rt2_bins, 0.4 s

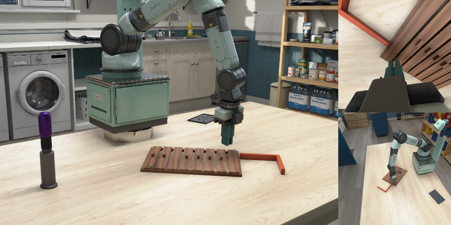R 395 146 815, -12 8 -99, 4 -100 -9, 6. Camera 1345 -839 1243, -77 59 -24, 61 79 1

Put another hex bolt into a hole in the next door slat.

0 141 62 128 124 157 83 255
